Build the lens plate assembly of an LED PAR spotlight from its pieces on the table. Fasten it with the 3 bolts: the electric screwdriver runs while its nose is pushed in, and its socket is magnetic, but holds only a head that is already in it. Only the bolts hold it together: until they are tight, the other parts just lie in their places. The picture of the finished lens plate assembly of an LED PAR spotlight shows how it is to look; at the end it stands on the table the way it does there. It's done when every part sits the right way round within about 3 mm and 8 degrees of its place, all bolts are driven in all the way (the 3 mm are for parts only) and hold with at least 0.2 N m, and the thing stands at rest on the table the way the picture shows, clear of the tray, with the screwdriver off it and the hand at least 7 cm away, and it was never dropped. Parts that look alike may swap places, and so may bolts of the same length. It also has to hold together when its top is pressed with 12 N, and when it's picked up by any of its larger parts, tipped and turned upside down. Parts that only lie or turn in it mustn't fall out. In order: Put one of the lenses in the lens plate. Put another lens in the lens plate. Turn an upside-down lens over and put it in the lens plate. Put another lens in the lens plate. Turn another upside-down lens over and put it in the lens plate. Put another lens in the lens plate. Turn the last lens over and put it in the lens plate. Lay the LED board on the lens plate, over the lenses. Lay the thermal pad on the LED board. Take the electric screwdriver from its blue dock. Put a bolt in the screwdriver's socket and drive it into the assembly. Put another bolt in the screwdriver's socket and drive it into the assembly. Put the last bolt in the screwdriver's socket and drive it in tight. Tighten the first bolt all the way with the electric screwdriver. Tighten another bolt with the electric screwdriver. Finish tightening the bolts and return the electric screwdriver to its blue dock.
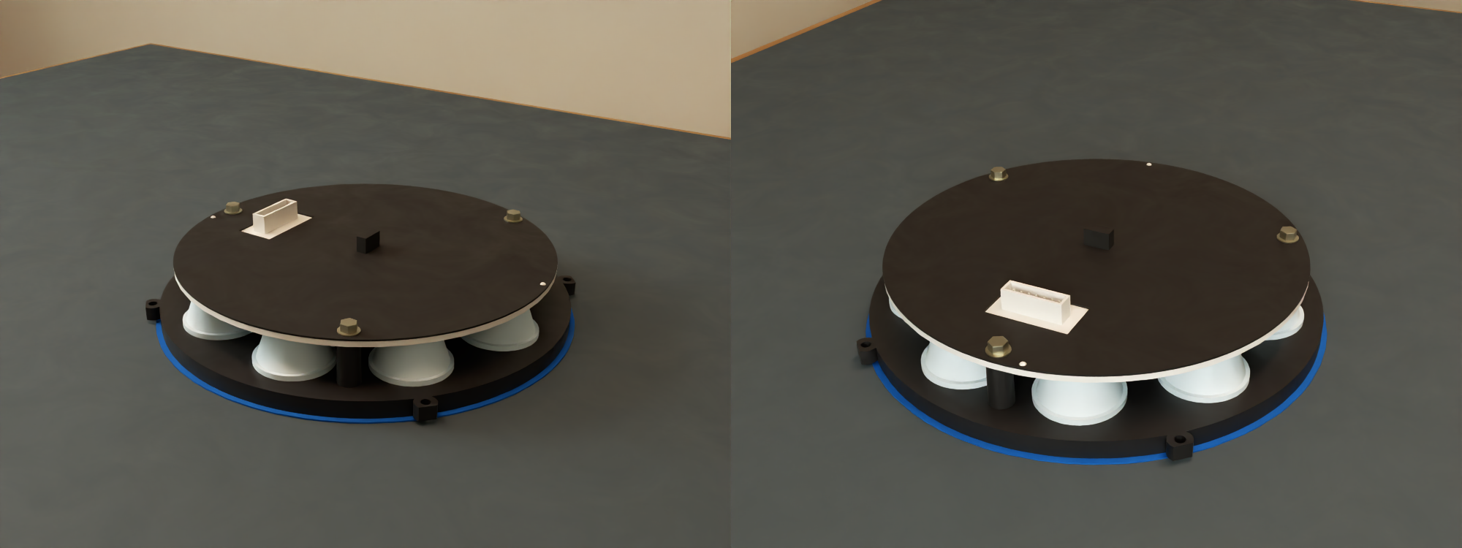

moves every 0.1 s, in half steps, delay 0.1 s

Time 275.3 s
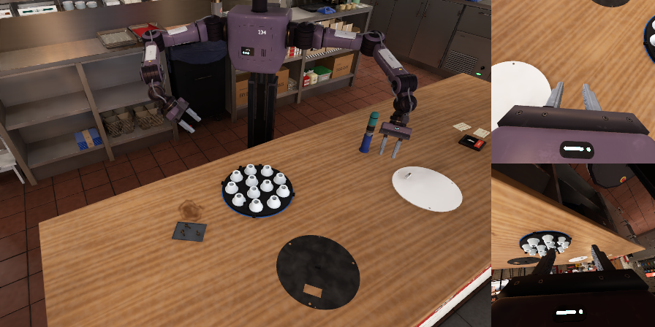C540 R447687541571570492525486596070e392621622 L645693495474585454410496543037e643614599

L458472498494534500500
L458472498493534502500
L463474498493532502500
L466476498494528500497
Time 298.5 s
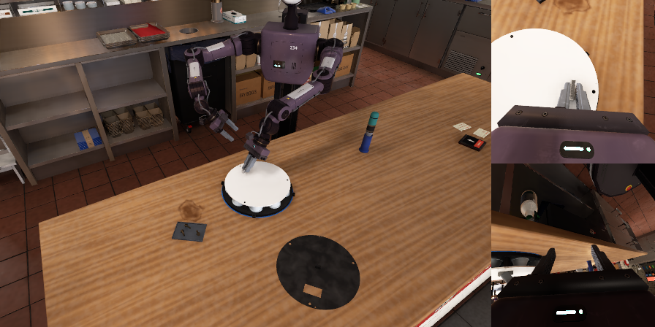C540 R489716566571570491525486596070e435649647 L502718501455582466442502581011e588648575

hold
hold
hold
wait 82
L503502503500500500518
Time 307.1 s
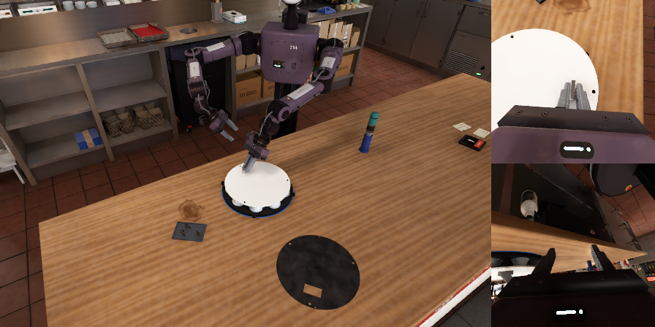C540 R489716566571570491525486596070e435649647 L502718501454582465442502581011e589648575

hold
hold
hold
hold
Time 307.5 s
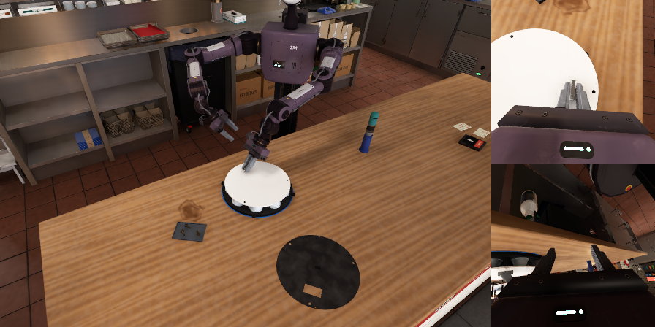C540 R489716566571570491525486596070e435649647 L502718501454582466442502581012e588648575

hold
L503498506
L503488506
L503474506
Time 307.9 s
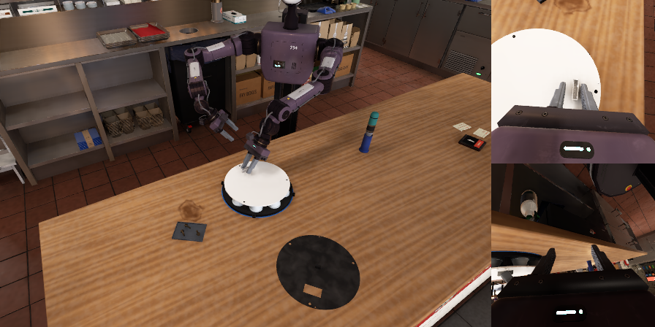C540 R489716566571570491525486596070e435649647 L502718500454582466442502581029e589648575

L503460503
L504456504
L504462504
L504474504
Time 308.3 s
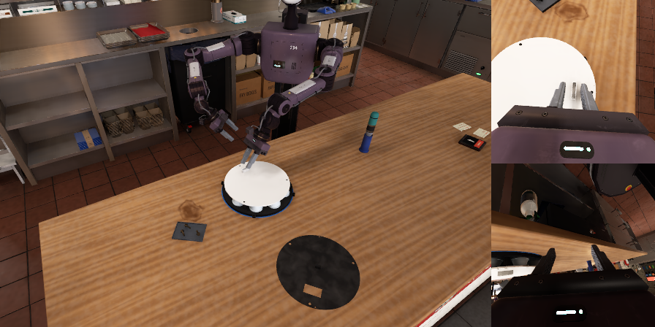C540 R489716566571570491525486596070e435649647 L502710501454582465442502581029e590645574

L501486504
hold
hold
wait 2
B502499500
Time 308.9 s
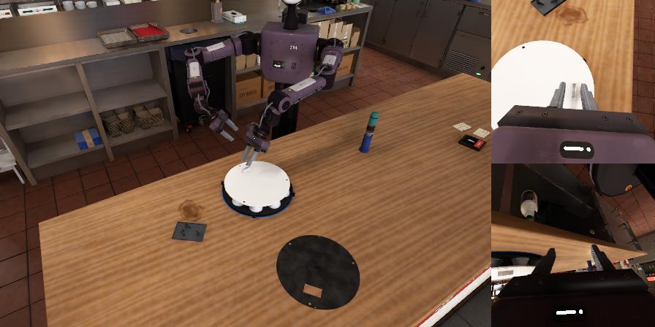C540 R489716566571570491525486596070e435649647 L502708501454582465442502581029e590643574

B507494498
B514487495
L499502501 B522480492
B529474490
